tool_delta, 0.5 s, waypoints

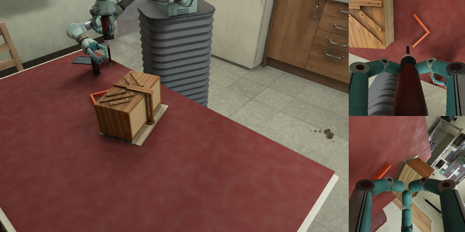R -394 700 1410, 70 48 -53, 40 -88 -26, 8, tips 0 -12 132, 10 6 133, -10 6 133. L -307 487 1246, -2 100 -5, -98 -3 -20, 26, tips 0 23 132, 18 -9 132, -17 -9 132. Base. Camera 835, 0 61 79, 100 1 0

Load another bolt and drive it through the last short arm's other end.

R547448419555515490502t500499500i501500499m498501499 L641434484503499466486t500485490i482511486m517510487 B500500500
